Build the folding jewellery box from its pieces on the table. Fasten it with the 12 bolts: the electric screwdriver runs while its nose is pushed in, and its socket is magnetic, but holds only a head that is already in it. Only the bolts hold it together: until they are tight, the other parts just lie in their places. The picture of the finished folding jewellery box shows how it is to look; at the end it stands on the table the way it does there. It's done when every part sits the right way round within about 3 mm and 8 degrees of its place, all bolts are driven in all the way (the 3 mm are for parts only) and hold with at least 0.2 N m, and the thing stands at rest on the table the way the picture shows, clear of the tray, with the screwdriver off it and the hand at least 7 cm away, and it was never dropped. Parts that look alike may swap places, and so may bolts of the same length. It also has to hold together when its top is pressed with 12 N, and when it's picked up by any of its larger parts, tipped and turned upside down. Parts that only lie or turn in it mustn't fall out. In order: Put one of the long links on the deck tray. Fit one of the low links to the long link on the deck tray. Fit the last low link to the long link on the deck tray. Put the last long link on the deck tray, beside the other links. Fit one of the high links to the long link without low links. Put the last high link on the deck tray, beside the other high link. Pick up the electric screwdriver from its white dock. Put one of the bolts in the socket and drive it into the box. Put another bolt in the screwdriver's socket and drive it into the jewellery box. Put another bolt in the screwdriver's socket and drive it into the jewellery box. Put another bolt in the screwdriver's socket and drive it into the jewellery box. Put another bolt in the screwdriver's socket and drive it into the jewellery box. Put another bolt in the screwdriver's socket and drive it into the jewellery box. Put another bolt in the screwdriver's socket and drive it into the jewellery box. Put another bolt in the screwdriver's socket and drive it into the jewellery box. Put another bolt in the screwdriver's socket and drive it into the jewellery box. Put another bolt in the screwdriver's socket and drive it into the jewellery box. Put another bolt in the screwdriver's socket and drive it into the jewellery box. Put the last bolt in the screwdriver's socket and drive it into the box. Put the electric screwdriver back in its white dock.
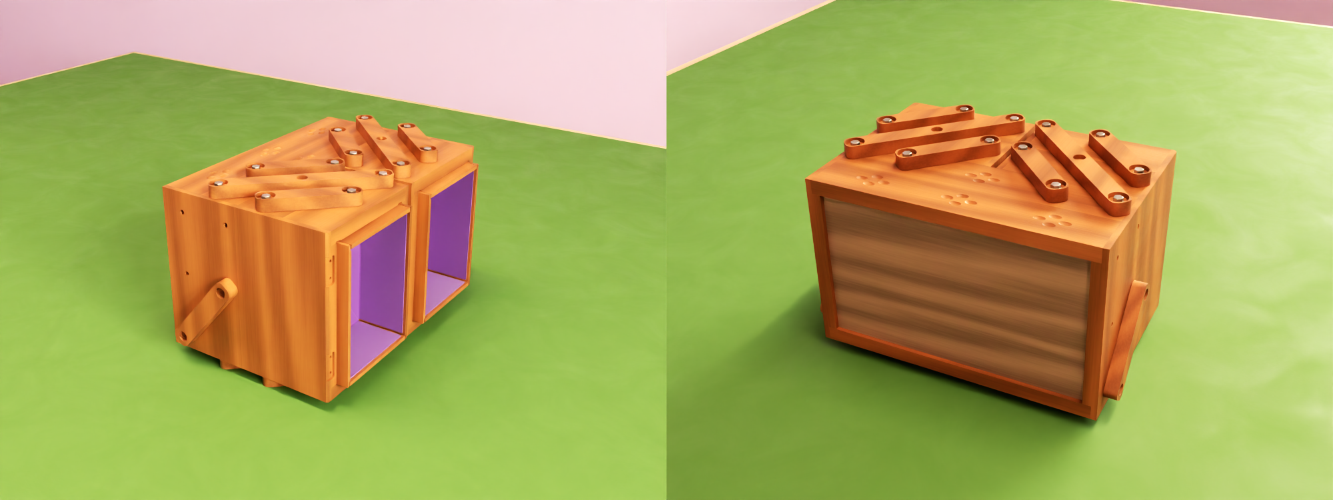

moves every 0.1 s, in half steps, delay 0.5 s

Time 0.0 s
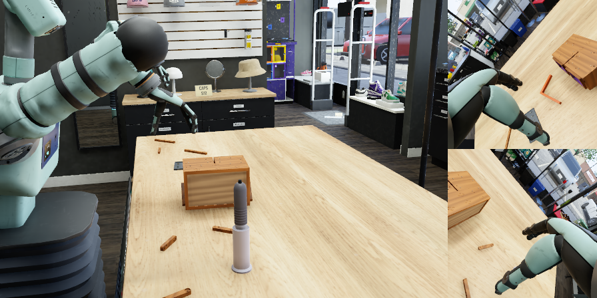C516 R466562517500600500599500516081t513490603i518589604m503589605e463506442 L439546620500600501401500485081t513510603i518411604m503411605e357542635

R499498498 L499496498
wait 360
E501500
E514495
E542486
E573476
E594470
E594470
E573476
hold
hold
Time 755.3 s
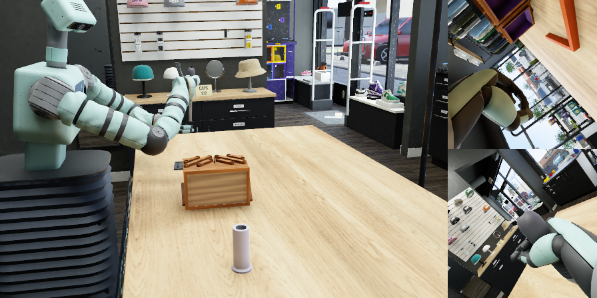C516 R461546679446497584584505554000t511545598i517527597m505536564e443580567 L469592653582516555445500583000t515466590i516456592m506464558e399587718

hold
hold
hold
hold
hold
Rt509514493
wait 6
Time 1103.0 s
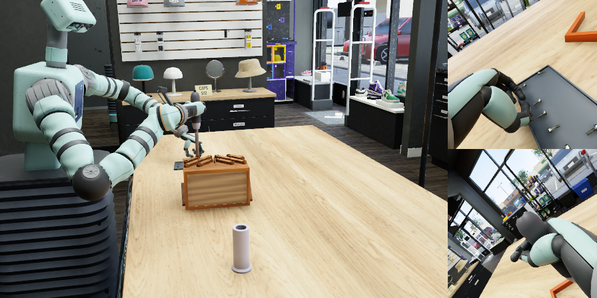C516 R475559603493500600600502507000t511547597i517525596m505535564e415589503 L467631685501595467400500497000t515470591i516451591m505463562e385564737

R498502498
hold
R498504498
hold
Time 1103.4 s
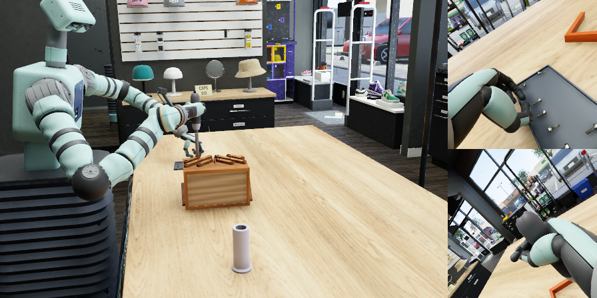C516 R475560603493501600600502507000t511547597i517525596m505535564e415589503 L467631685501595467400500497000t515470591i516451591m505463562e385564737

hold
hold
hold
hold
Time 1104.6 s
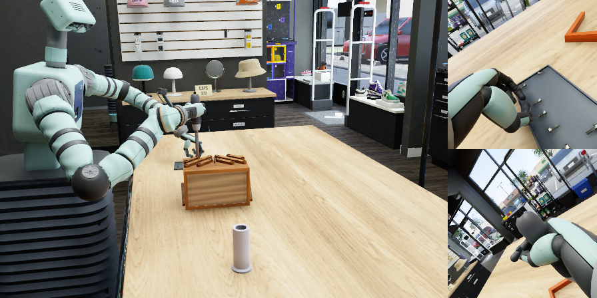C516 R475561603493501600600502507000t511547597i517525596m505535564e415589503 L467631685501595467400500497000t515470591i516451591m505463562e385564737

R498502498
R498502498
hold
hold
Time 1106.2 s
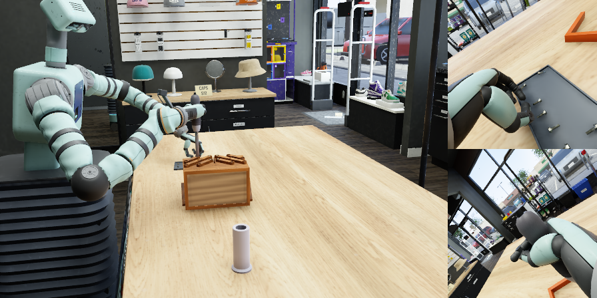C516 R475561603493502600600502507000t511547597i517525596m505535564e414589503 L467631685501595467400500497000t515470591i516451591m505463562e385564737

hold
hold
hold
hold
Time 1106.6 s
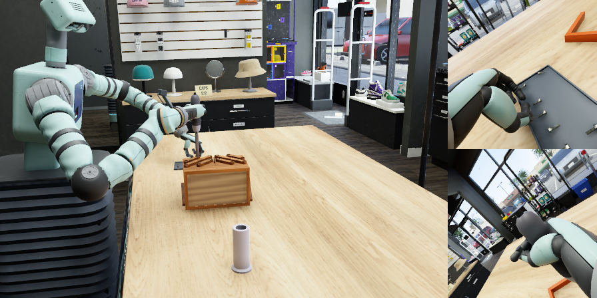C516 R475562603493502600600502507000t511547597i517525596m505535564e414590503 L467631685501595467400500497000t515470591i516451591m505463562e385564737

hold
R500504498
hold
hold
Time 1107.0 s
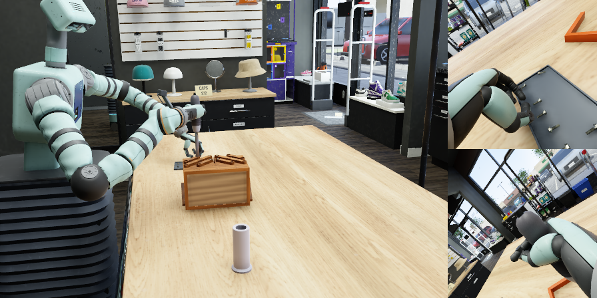C516 R475562603493502600600502507000t511547597i517526596m505535564e414589502 L467631685501595467400500497000t515470591i516451591m505463562e385564737

R498502500
hold
hold
hold
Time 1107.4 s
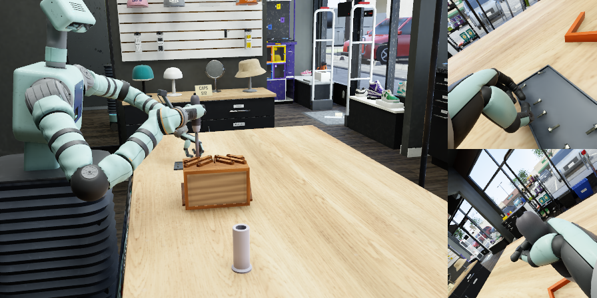C516 R475562603493502600600502507000t511547597i517526596m505535564e414589502 L467631685501595467400500497000t515470591i516451591m505463562e385564737

hold
hold
hold
hold
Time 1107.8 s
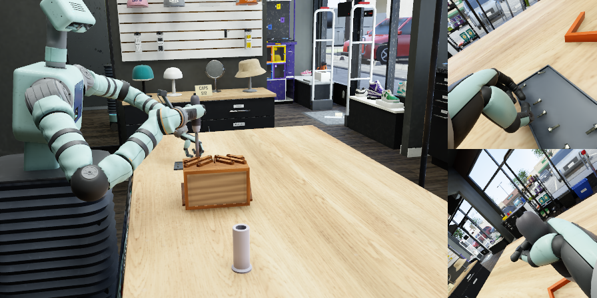C516 R475562603493502600600502507000t511547597i517526596m505535564e414590503 L467631685501595467400500497000t515470591i516451591m505463562e385564737

hold
hold
hold
hold
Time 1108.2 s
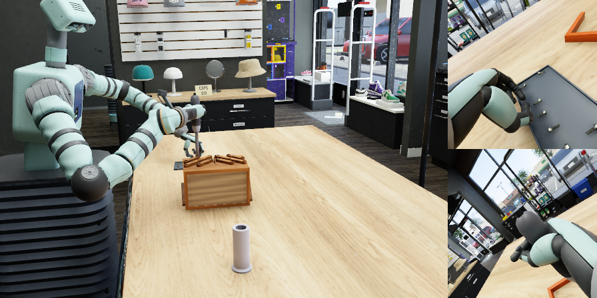C516 R475562603493502600600502507000t511547597i517526596m505535564e414590503 L467631685501595467400500497000t515470591i516451591m505463562e385564737

hold
hold
hold
hold
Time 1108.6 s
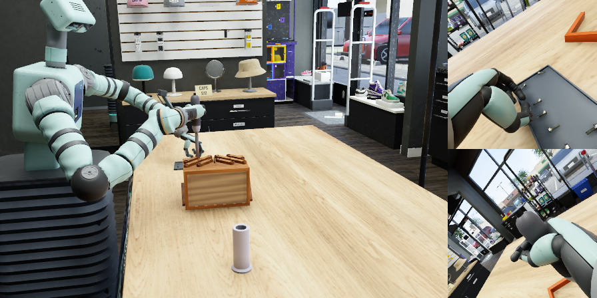C516 R475562603493502600600502507000t511547597i517526596m505535564e414590503 L467631685501595467400500497000t515470591i516451591m505463562e385564737

hold
hold
hold
Rt508512493
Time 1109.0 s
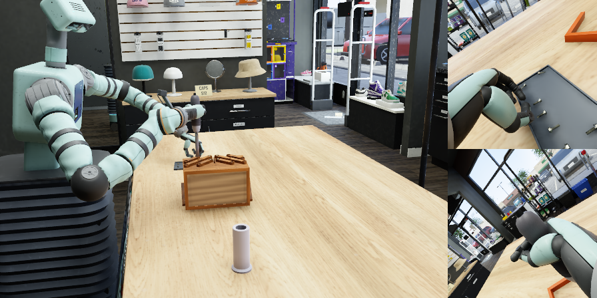C516 R475562603493502600600502507000t511547597i517526596m505535564e414590503 L467631685501595467400500497000t515470591i516451591m505463562e385564737

hold
hold
Rt508512494
hold
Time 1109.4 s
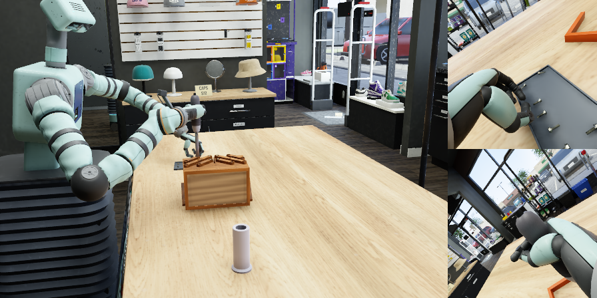C516 R475562603493502600600502507000t511547597i517526596m505535564e414590503 L467631685501595467400500497000t515470591i516451591m505463562e385564737

hold
hold
hold
hold
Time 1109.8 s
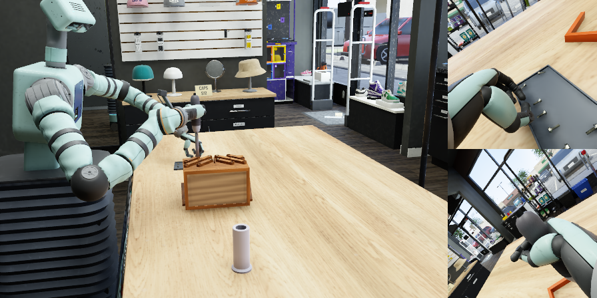C516 R475562603493502600600502507000t511547597i517526596m505535564e414590503 L467631685501595467400500497000t515470591i516451591m505463562e385564737

hold
hold
hold
hold
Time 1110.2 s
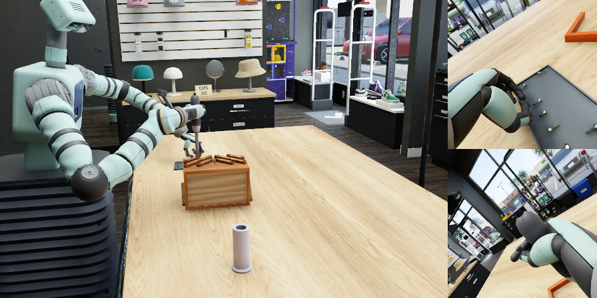C516 R475562603493502600600502507000t511547597i517526596m505535564e414590503 L467631685501595467400500497000t515470591i516451591m505463562e385564737

hold
hold
hold
hold
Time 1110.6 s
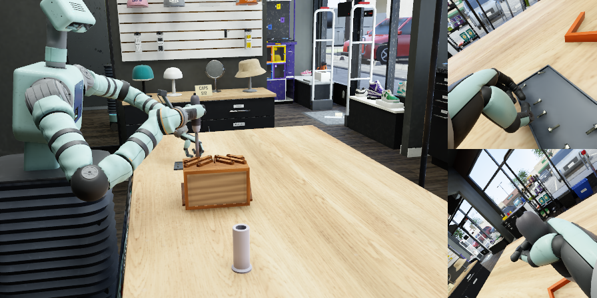C516 R475562603493502600600502507000t511546597i517526596m505535564e414590503 L467631685501595467400500497000t515470591i516451591m505463562e385564737

hold
L499500496500502500500
L501502492498506500500
L501504490498508500500
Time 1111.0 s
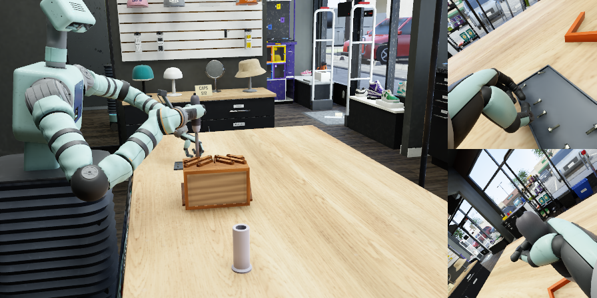C516 R475562603493502600600502507000t511546597i517526596m505535564e414590503 L467631685501595467400500497000t515470591i516451591m505463562e385564737

L502506490500510500500
L501508490500510500500
L501508490500510498500
L499510492500508498500
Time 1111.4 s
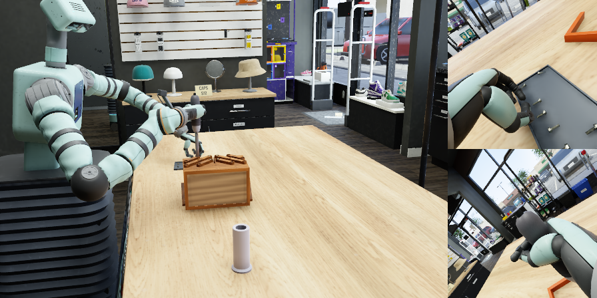C516 R475562603493502600600502507000t511546597i517526596m505535564e414590503 L467632685501594467400500499000t515470591i516451591m505463562e385565737

L499512496
L500508498
hold
hold
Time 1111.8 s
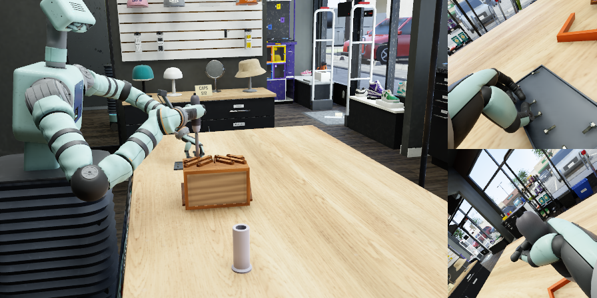C516 R475562603493502600600502507000t511546597i517526596m505535564e414590503 L467634682498594467400500506000t515470591i516451591m505463562e387565736

L498496498
hold
hold
hold
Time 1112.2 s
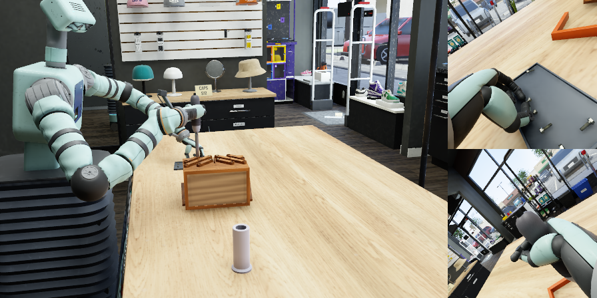C516 R475562603493502600600502507000t511546597i517526596m505535564e414590503 L468636682498594466400501509000t515470591i516451591m505463562e388566736

hold
hold
hold
hold
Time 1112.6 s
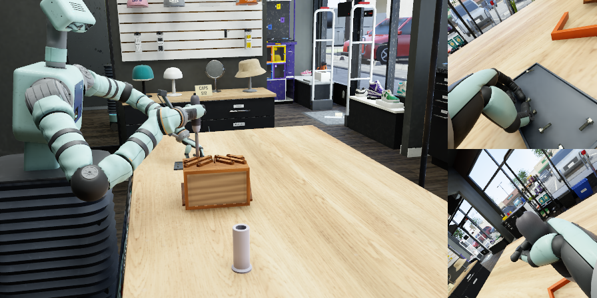C516 R475562603493502600600502507000t511546597i517526596m505535564e414590503 L467636682498594466400501509000t515470591i516451591m505463562e388566736

hold
hold
hold
hold
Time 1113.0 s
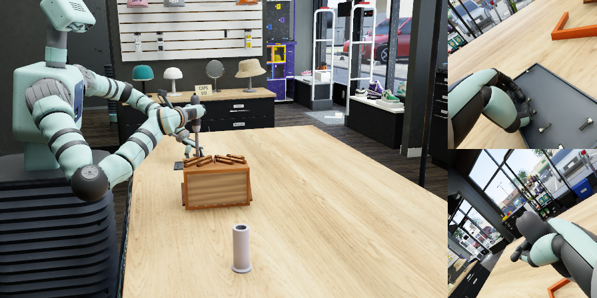C516 R475562603493502600600502507000t511546597i517526596m505535564e414590503 L467636682498594466400501509000t515470591i516451591m505463562e388566736

hold
hold
hold
hold
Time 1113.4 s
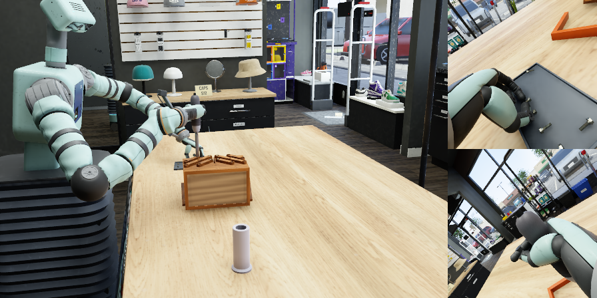C516 R475562603493502600600502507000t511546597i517526596m505535564e414590503 L467636682498594466400501509000t515470591i516451591m505463562e388566736

L500500498
hold
hold
L498500498t500497500i500503500
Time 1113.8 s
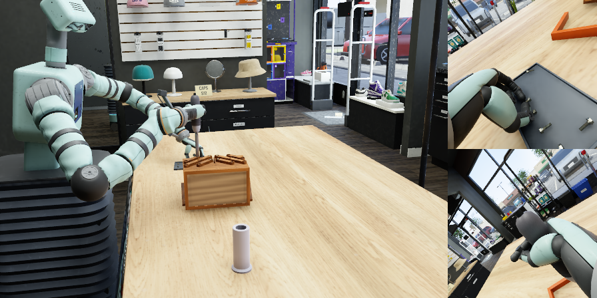C516 R475562603493502600600502507000t511546597i517526596m505535564e414590503 L467636682498594466400501509000t515470591i516451591m505463562e388566736

Lt500495500i500504500
Li500504500
L500498500t500496500i501504500
Lt500501500i500501500
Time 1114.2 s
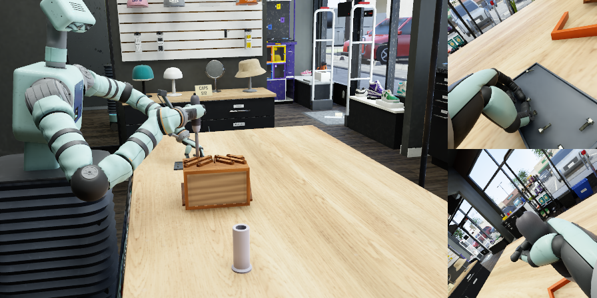C516 R475562603493502600600502507000t511546597i517526596m505535564e414590503 L468636682498594466400501509000t515470590i516451591m505463562e388566736

Lt500500499i500501499m500500499
Lm500500498
Lt500498499i500502499m500500497
hold
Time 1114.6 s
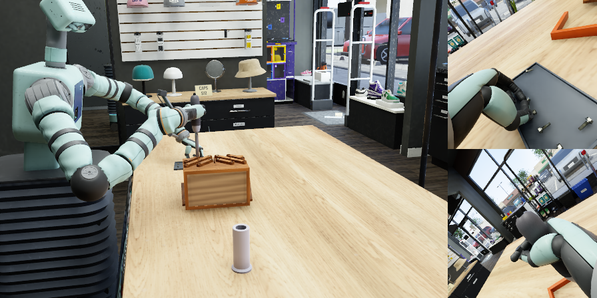C516 R475562603493502600600502507000t511546597i517526596m505535564e414590503 L467636682498594466400501509000t515466590i516455592m505463562e388567736

Lm500500498
Lt500499500
L500500498
hold
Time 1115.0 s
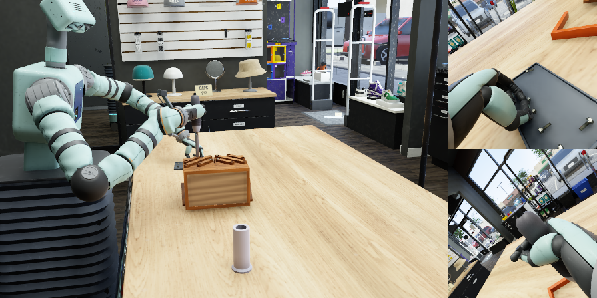C516 R475562603493502600600502507000t511546597i517526596m505535564e414590503 L467636682498594466400501509000t515466590i516455591m505463561e388567736

hold
hold
hold
hold
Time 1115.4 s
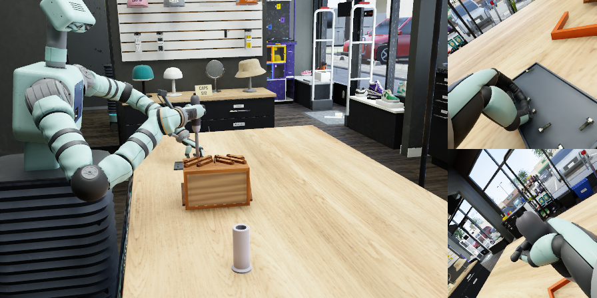C516 R475562603493502600600502507000t511546597i517526596m505535564e414590503 L467636682498594466400501509000t515467590i516455591m505463559e388567735

Le489524496
hold
hold
hold
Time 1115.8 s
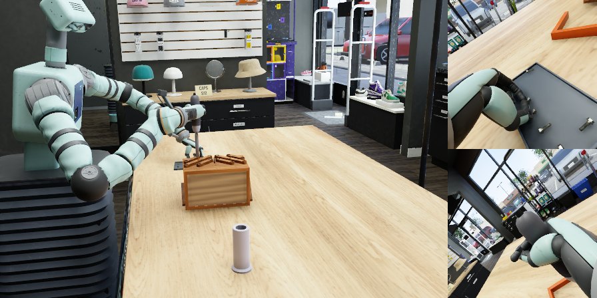C516 R475562603493502600600502507000t511546597i517526596m505535564e414590503 L468636682498594466400501509000t515467590i516455591m505463559e388567735

hold
hold
hold
L498500498500500502500
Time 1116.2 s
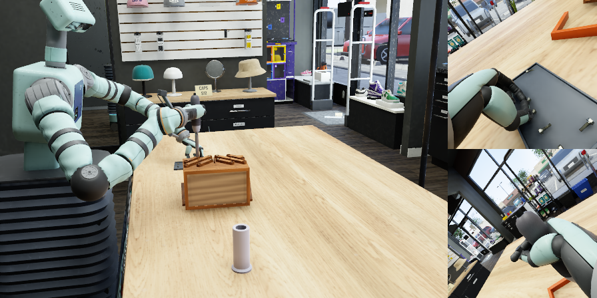C516 R475562603493502600600502507000t511546597i517526596m505535564e414589503 L468636682498594466400501509000t515467590i516456591m505463559e386569735

hold
hold
hold
hold
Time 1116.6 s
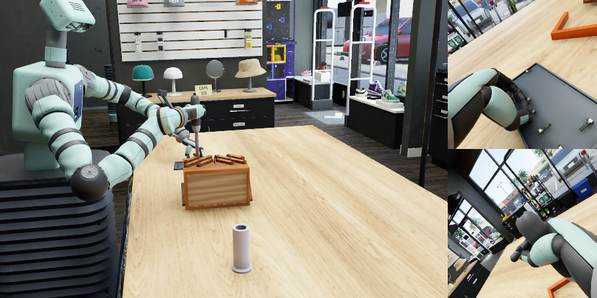C516 R475562603493502600600502507000t511546597i517526596m505535564e414589503 L468636682498594466400501509000t515467590i516456591m505463559e386569735

hold
hold
hold
hold
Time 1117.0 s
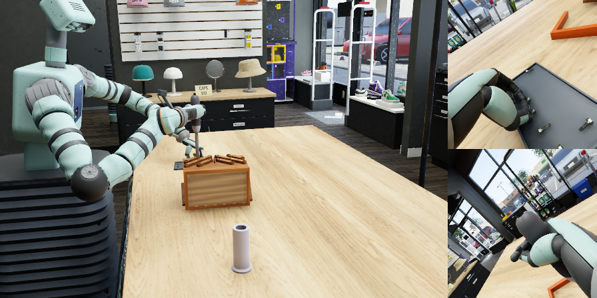C516 R475562603493502600600502507000t511546597i517526596m505535564e414589503 L467636681497594467400500509000t515467590i516456591m505463559e387569735

hold
hold
hold
hold
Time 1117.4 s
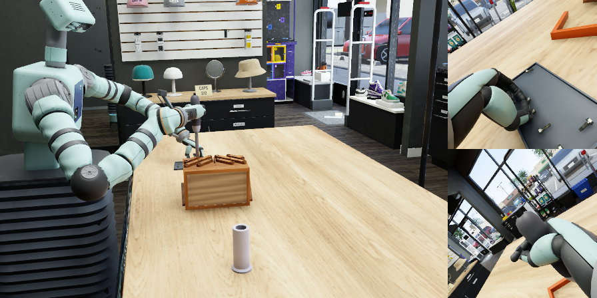C516 R475562603493502600600502507000t511546597i517526596m505535564e414589503 L467636681497594467400500509000t515467590i516456591m505463559e387569735

hold
hold
R500500498 L498498500
R500488500 L498488500i500501500
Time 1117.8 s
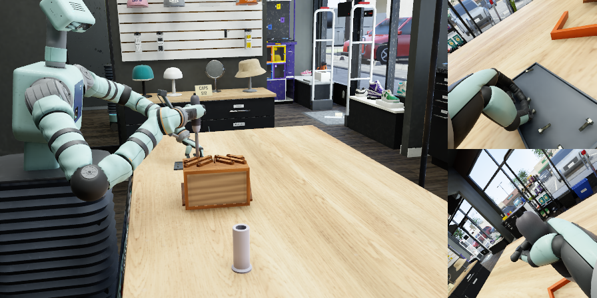C516 R475562603493502600600502507000t511546597i517526596m505535564e414589503 L467636681497594467400500509000t515467590i516456591m505463559e387569735

R499472504 L498476498t500498499
R497450507504500501500 L497466494498500498500
R495430509506500501500 L497458492496498499500
R494418517508498501500 L497454490494498499500
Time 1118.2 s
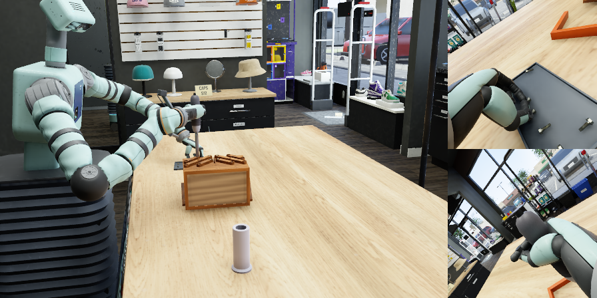C516 R475562603493502600600502507000t511546597i517526596m505535564e414589502 L467636681497594467400500509000t515467590i516456591m505463559e386569735

R496416527510498502500 L498456488492498499500
R498422543517498506500 L498458488488496498500
R500434557523496507500 L498458484484496498500
R502462568527496508500 L498462486484496498500
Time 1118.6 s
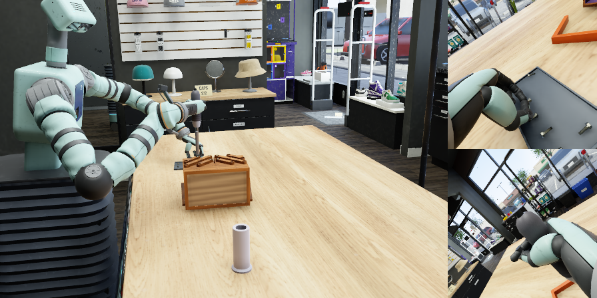C516 R475556604493500600600503507000t511546597i517526596m505535564e417589504 L468632681498594466400501509000t515467590i516455592m505463559e386567736

R504486578532498511500 L498468486484494498500
R500498581534496511500 L498472486481494497500
R498504579534494509500 L496472486481494497500
R495504563527490504500 L496472486482494499500
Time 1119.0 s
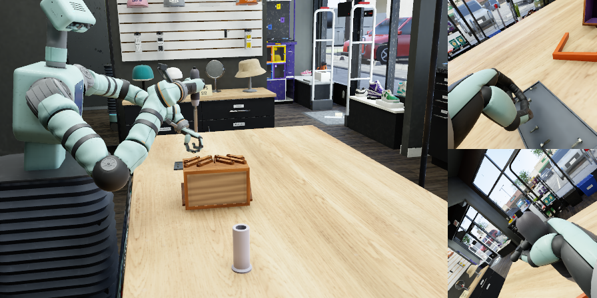C516 R475537612491488599599505509000t511546597i517526596m505535564e429588517 L467622678500591459400503506000t515467590i516455592m505463559e384562738

R492502544520486499500 L498474486484496498500
R491500524514486498500 L498476484483496496500
R494500511508490497500 L498476484483494496500
R497498505504496497500 L498478484484494498500
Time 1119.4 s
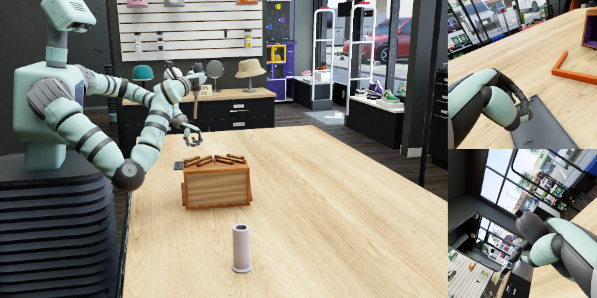C516 R476533629489464593598510515000t511547597i517526596m505535564e429600542 L468615675503585447400505501000t515466590i516455592m505463559e382561739

L498480486482494499500
L498478486481494497500
L498480486483496496500
L498480484483496496500
